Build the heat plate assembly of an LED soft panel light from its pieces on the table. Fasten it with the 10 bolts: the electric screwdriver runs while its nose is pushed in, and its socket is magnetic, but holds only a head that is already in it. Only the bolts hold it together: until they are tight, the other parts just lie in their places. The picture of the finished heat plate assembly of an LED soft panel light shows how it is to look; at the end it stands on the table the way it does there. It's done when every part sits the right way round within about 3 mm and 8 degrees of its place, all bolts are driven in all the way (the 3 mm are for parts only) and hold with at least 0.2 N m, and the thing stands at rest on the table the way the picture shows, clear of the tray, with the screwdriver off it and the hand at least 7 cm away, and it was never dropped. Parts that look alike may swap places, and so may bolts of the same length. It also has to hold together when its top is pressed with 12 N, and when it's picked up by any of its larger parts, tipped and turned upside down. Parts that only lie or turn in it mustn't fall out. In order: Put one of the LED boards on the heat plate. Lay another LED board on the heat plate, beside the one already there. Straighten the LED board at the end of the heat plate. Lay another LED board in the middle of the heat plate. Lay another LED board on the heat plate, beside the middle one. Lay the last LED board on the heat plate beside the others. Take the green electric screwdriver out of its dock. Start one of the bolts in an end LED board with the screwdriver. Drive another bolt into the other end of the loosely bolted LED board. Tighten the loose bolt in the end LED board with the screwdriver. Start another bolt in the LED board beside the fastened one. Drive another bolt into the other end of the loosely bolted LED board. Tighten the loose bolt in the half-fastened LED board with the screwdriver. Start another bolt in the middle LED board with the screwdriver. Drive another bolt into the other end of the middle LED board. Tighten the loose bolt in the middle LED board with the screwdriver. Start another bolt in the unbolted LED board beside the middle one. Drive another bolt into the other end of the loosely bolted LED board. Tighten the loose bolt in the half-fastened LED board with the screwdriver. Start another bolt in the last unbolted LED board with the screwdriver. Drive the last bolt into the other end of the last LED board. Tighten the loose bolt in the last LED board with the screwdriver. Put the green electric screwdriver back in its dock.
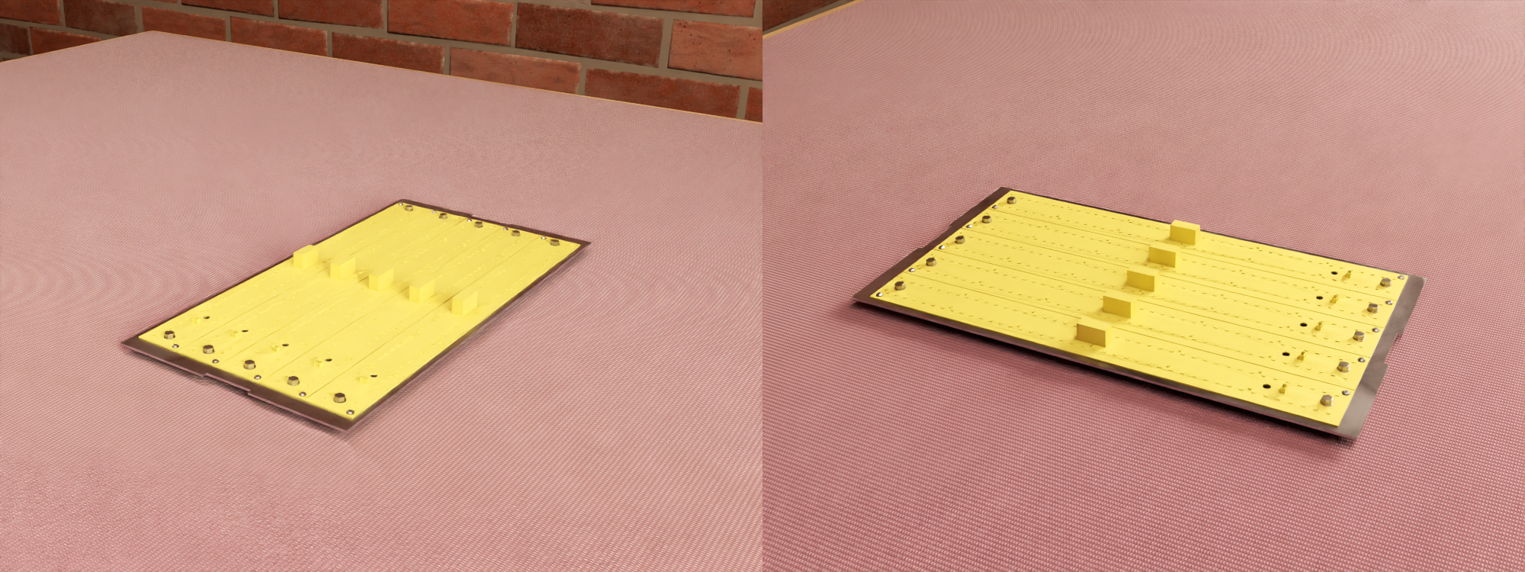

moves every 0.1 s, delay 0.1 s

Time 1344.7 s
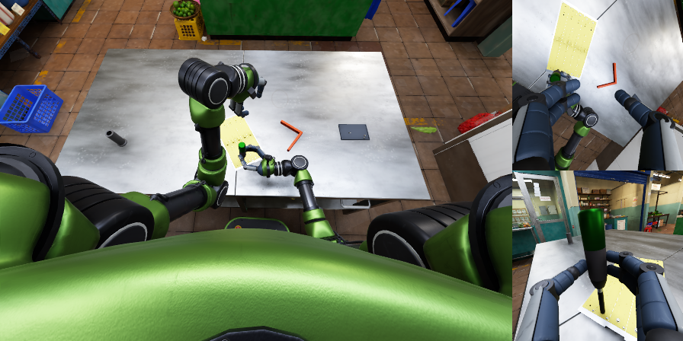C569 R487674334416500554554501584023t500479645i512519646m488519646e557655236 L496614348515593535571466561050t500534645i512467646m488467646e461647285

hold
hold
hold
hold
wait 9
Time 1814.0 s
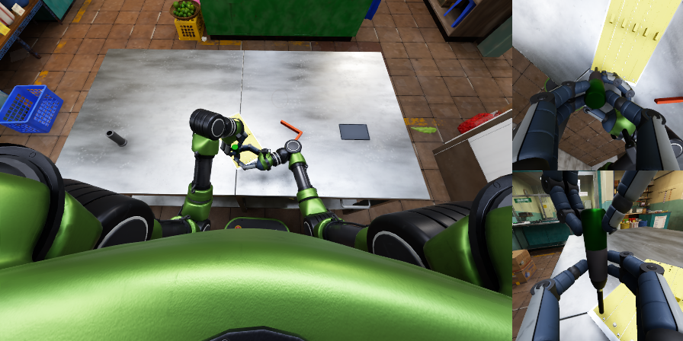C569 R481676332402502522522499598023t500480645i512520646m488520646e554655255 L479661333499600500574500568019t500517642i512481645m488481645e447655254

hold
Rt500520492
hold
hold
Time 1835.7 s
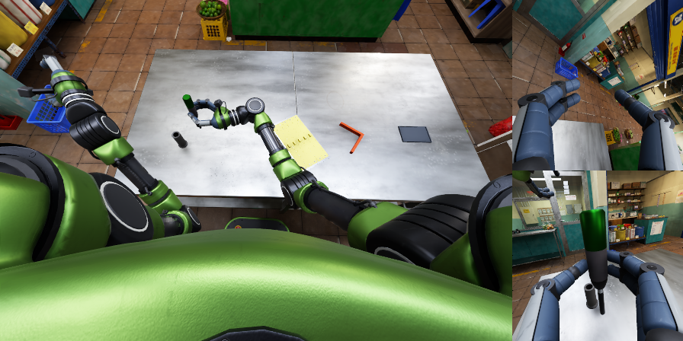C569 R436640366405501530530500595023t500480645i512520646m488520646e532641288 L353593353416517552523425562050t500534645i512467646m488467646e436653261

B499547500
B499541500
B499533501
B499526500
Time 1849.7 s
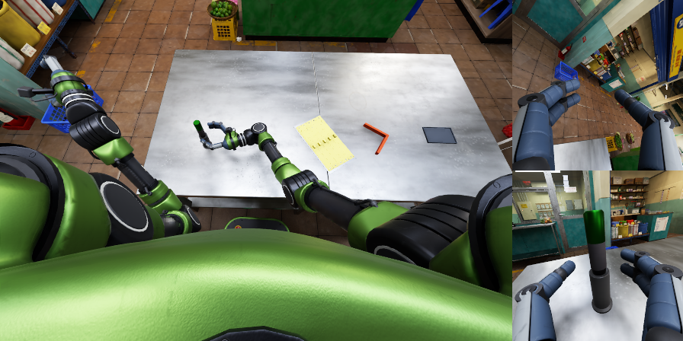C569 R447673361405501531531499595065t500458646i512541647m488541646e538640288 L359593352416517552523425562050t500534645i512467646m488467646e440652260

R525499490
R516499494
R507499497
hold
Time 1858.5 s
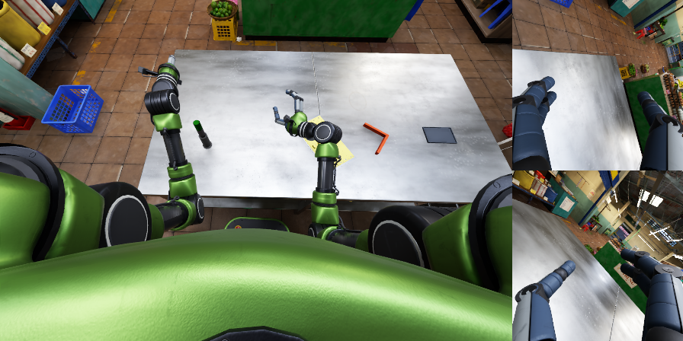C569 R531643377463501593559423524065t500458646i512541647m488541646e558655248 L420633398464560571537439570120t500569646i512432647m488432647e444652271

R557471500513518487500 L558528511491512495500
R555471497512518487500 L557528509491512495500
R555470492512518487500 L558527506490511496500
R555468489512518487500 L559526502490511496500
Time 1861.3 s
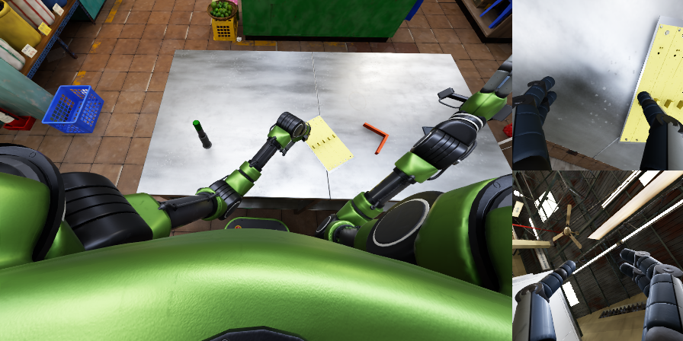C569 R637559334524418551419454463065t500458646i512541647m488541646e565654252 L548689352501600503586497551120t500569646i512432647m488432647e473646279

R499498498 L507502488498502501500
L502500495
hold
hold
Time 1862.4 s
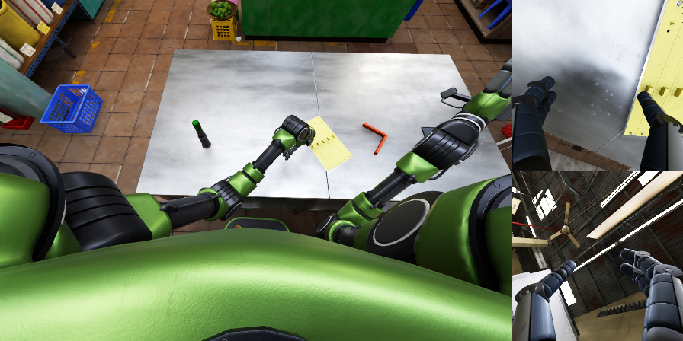C569 R638558333523417551419455463065t500458646i512541647m488541646e568654252 L552690348500600500587500549120t500569646i512432647m488432647e477646278

B501451499
B501445499
B502443500
B502445500
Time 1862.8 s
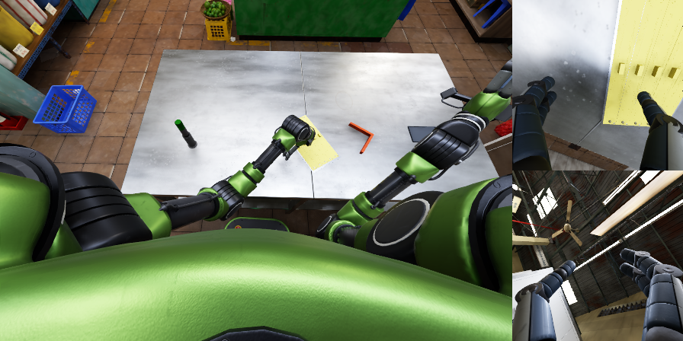C569 R640559335523417551419455463065t500458646i512541647m488541646e569654253 L553690349500600500587500550120t500569646i512432647m488432647e478646279

B501450500
B501458500
B501469500
B500481499
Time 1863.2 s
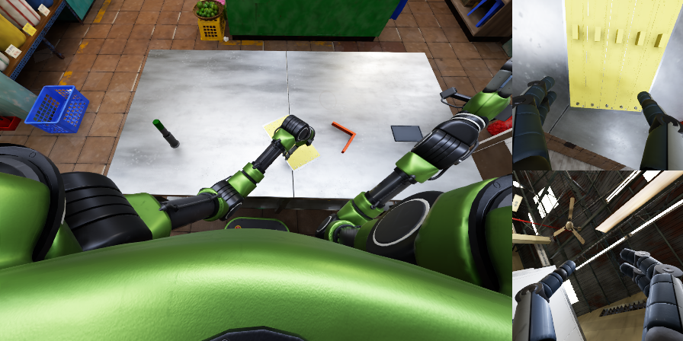C568 R633559336523417551419455463065t500458646i512541647m488541646e563654253 L546689349500600500587500549120t500569646i512432647m488432647e472645279

hold
hold
hold
hold
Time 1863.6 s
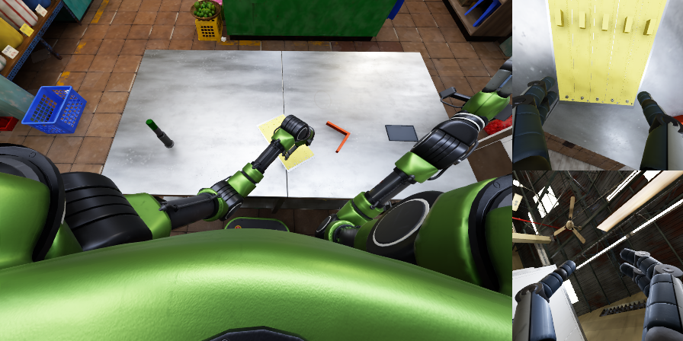C569 R634554333523417551419455463065t500458646i512541647m488541646e562649251 L547685347500600500587500549120t500569646i512432647m488432647e471641278

hold
hold
hold
hold
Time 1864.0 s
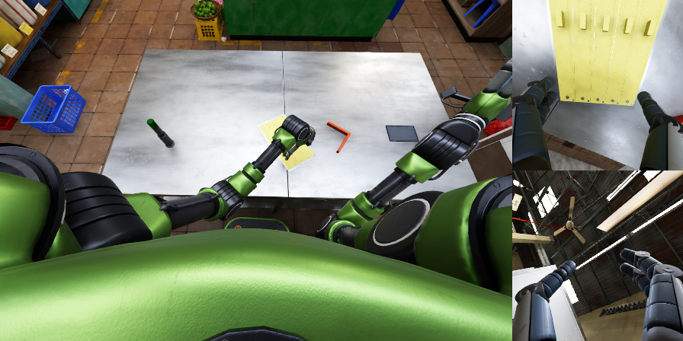C569 R637558332524417551418455464065t500458646i512541647m488541646e563653252 L550689348500600500588500548120t500569646i512432647m488432647e473645279

hold
hold
hold
hold
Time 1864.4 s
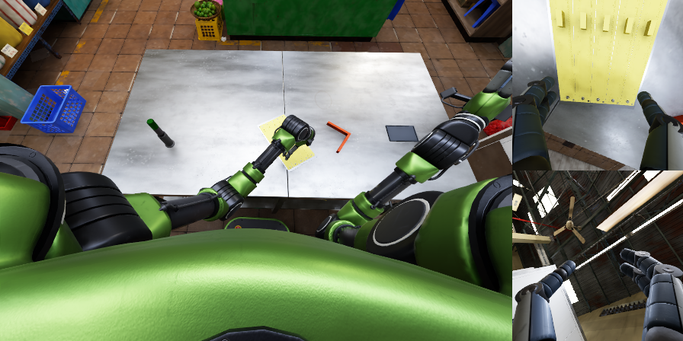C569 R636558332524417550418455464065t500458646i512541647m488541646e563653252 L550689348500600500588500548120t500569646i512432647m488432647e473645279

hold
hold
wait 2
L499502500
L499507500
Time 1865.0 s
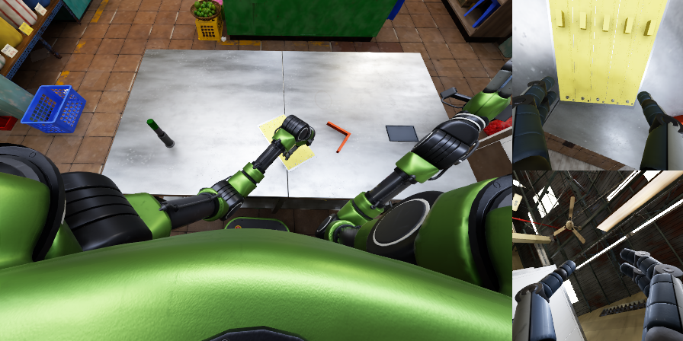C569 R636558332524417550418455464065t500458646i512541647m488541646e563653252 L550689348500600500588500548120t500569646i512432647m488432647e473645279

L499511501
L498512501
L497509501
hold
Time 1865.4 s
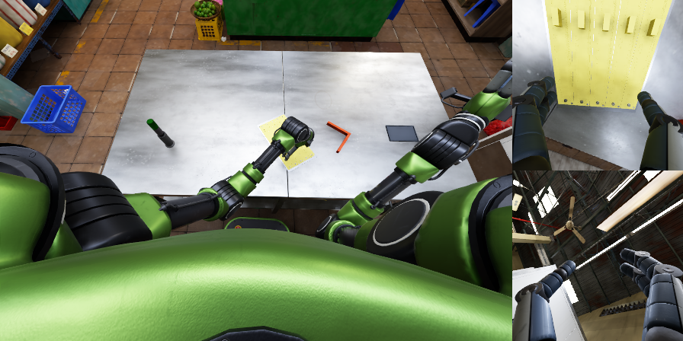C569 R636558332524417551418455464065t500458646i512541647m488541646e563653252 L550692348500600500588500548120t500569646i512432647m488432647e473645279

hold
L499500499
hold
hold
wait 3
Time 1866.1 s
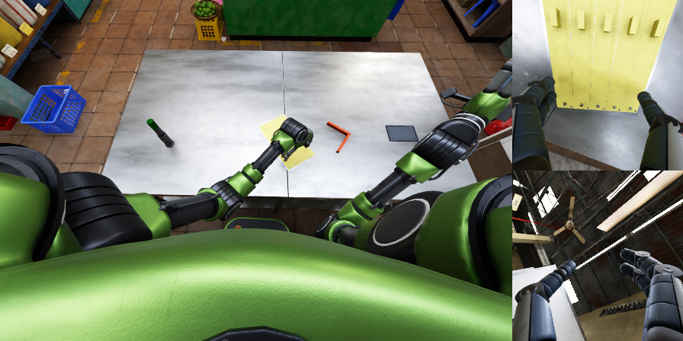C569 R636558332524417551418455464065t500458646i512541647m488541646e563653252 L549693348500600500588500548120t500569646i512432647m488432647e473645279

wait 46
L499498499
L498489499
L496479501501499500500
L483474507503496498500
L468474513506493497500
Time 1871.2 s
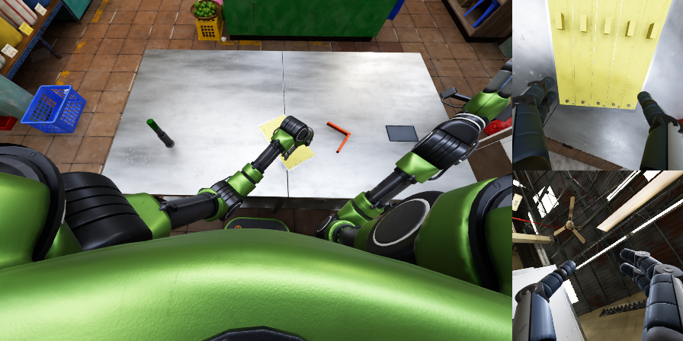C569 R636558332524417550418455464065t500458646i512541647m488541646e563653252 L549689349500600501588500548120t500569646i512432647m488432647e472645279

L453476518508490496500
L445477520509488496500
L441477520510488496500
L440477518510488497500
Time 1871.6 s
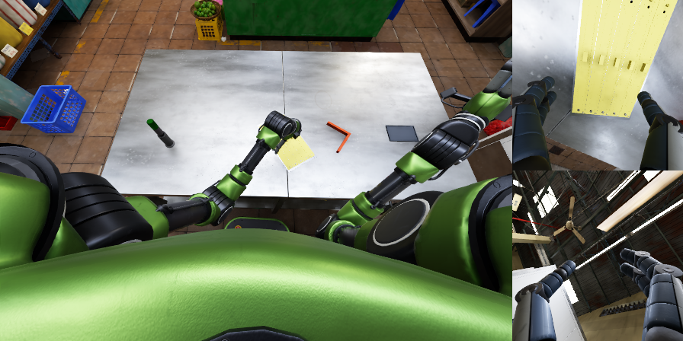C569 R636558332524417550418455464065t500458646i512541647m488541646e563653252 L534681356504599510581491558120t500569646i512432647m488432647e465648276

L440477516511488498500
L439478515511488499500
L439478514511488499500
L439477512510488499500
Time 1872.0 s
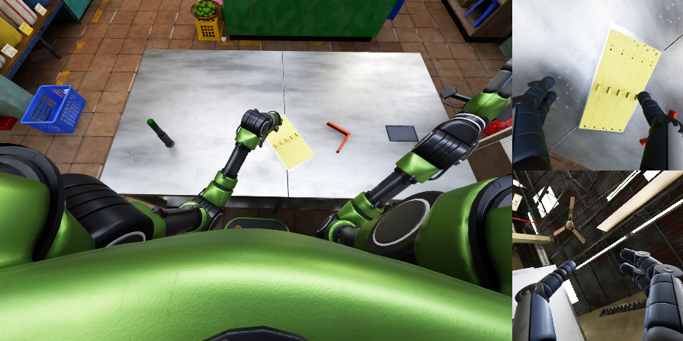C569 R637558332524417551418455464065t500458646i512541647m488541646e563653252 L514673362505597523572480567120t500569646i512432647m488432647e456652269

L440477510510488500500
L440477508510488500500
L439478507511488501500
L439478506511488501500
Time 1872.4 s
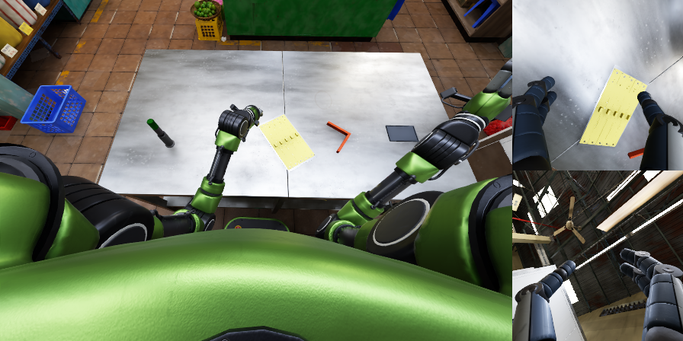C569 R637558332524417551418455464065t500458646i512541647m488541646e563653252 L493666366503594535562471573120t500569646i512432647m488432647e450653262

L438478504510488502500
L438478502510488502500
L436479500510488503500
L435479499510488503500
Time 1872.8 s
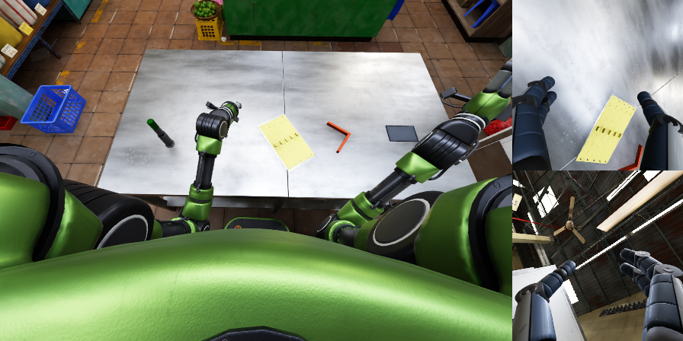C569 R637558332524417551418455464065t500458646i512541647m488541646e563653252 L472658369496589546552463577120t500569646i512432647m488432647e446654256

L435479498510488503500
L435478498509488503500
L434477496509488504500
L434476494509488505500
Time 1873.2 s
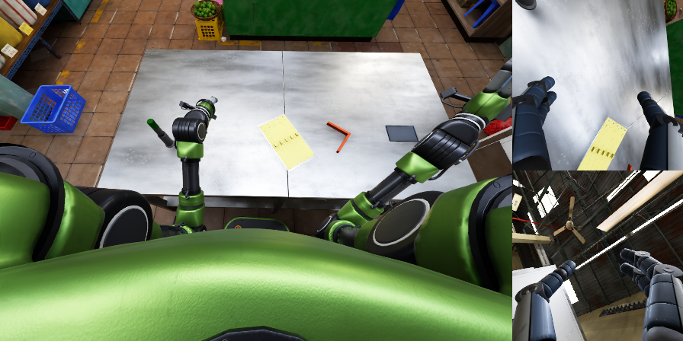C569 R637558332524417550418455464065t500458646i512541647m488541646e563653252 L450651369487583554542455579120t500569646i512432647m488432647e445654250

L437476491509487505500
L441477489509487505500
L442477488509487505500
L442478488508487506500
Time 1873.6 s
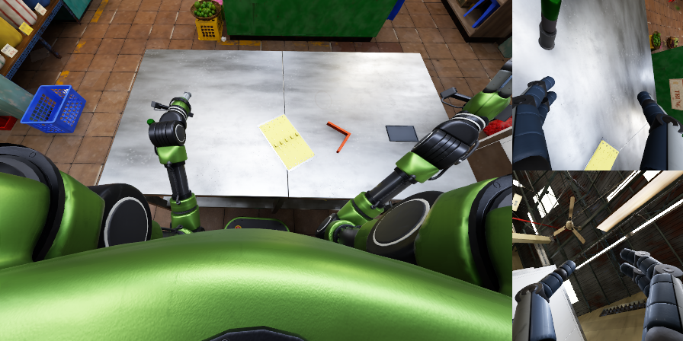C569 R637558332524417551418455464065t500458646i512541647m488541646e564653252 L428643367475576560533448579120t500569646i512432647m488432647e445654246

L440477486508487506500
L440477484508487507500
L441477483508487507500
L443477482508487507500
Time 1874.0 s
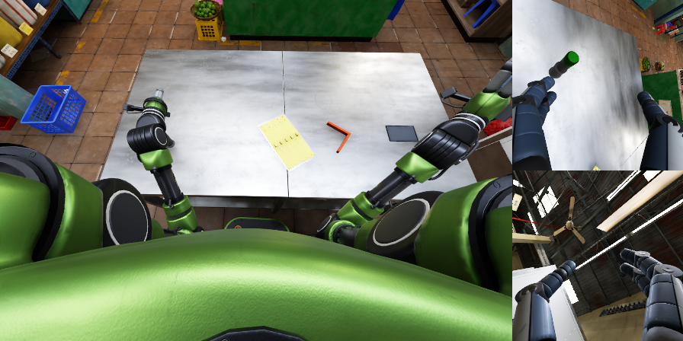C569 R637558332524417551418455464065t500458646i512541647m488541646e564653252 L408635363461568562525443578120t500569646i512432647m488432647e447654245

L444475481508487507500
L444475478507487507500
L445474476507486507500
L446474475506486508500
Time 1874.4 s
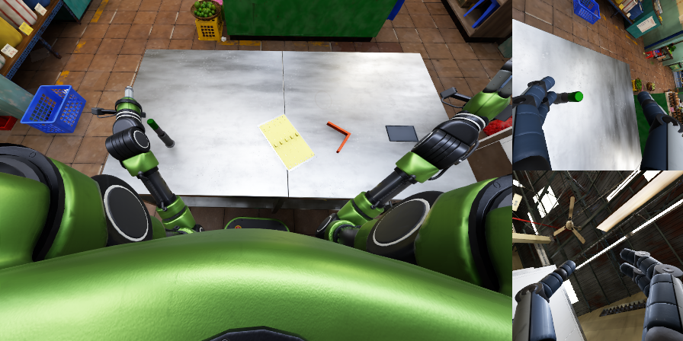C569 R637558332524417551418455464065t500458646i512541647m488541646e564653252 L388627357447559561518437576120t500569646i512432647m488432647e447654246

L448474474506486508500
L449475472506486509500
L449475470506485509500
L450475469506485509500
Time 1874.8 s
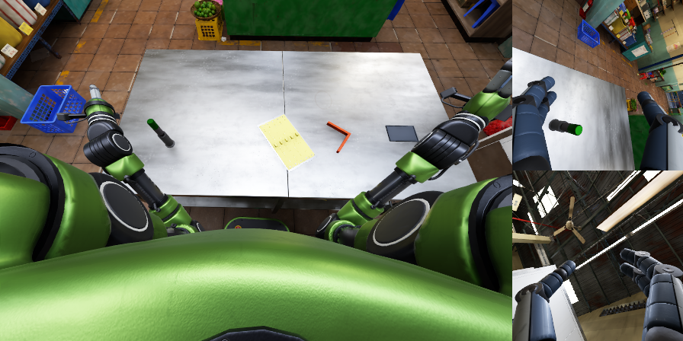C569 R637558332524417551418455464065t500458646i512541647m488541646e564653252 L370618348433549555512433574120t500569646i512432647m488432647e447654249

L451474467505485509500
L452473465505485509500
L452472465504485510500
L453472465504484510500
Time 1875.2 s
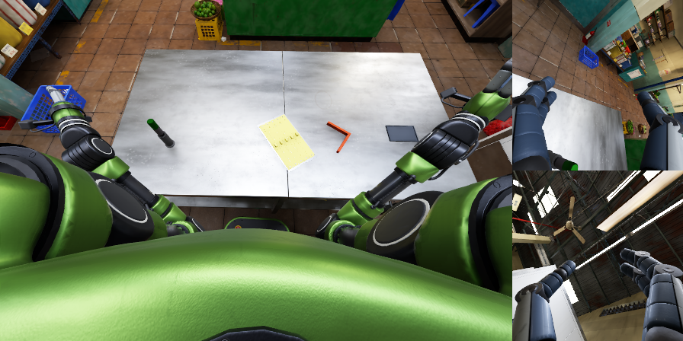C569 R637558332524417551418455464065t500458646i512541647m488541646e564653252 L352609337419538545506429571120t500569646i512432647m488432647e444654252

L454473465504484510500
L456474464504484510500
L461476465503486509500
L465479467502487509500
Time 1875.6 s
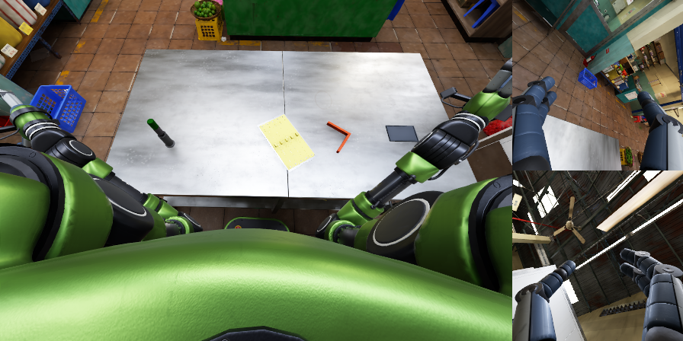C569 R637558332524417551418455464065t500458646i512541647m488541646e564653252 L336599326409526531502427568120t500569646i512432647m488432647e439654256

L471483472502489507500
L477486477502491506500
L486491485501494504500
hold
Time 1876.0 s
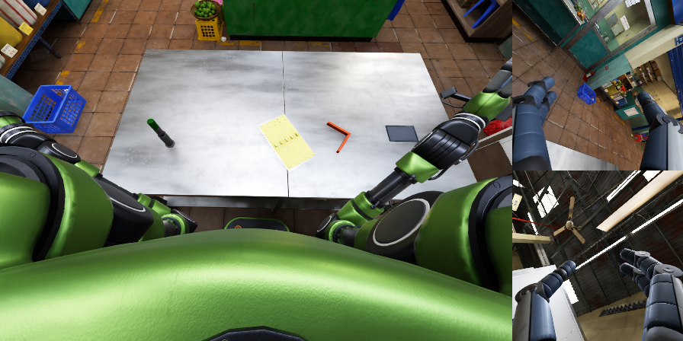C569 R637558332524417551418455464065t500458646i512541647m488541646e564653252 L327593317404518520500425566120t500569646i512432647m488432647e435653258

hold
L500499498
hold
hold
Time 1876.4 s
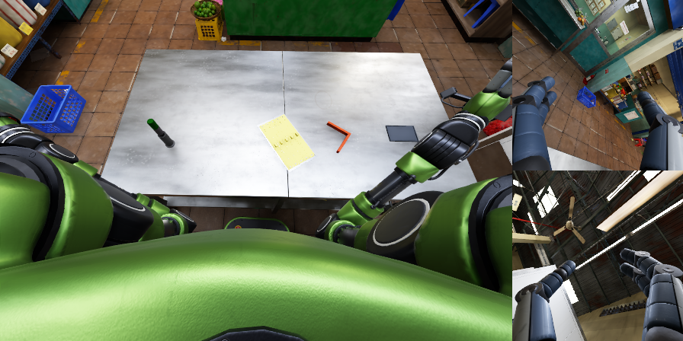C569 R637558332524417551418455464065t500458646i512541647m488541646e564653252 L326593315403517519500425566120t500569646i512432647m488432647e434653258

hold
hold
hold
hold
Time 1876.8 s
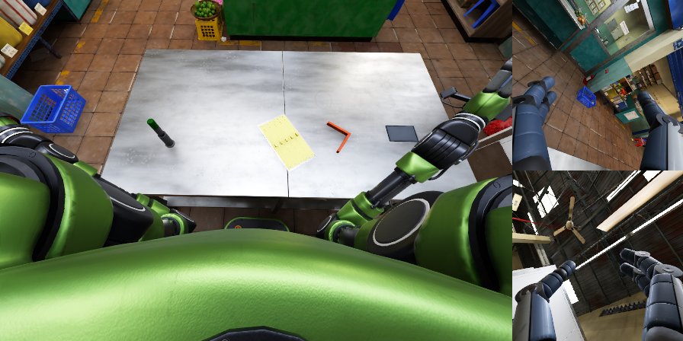C569 R637558332524417551418455464065t500458646i512541647m488541646e564653252 L326593315403517519500425566120t500569646i512432647m488432647e434653258

hold
hold
hold
hold
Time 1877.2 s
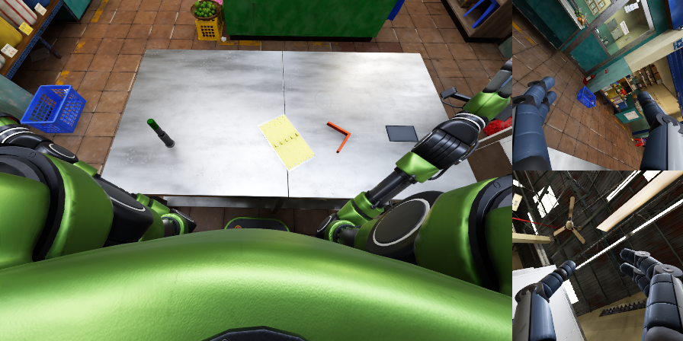C569 R637558332524417551418455464065t500458646i512541647m488541646e564653252 L326593315403517519500425566120t500569646i512432647m488432647e434653258

done
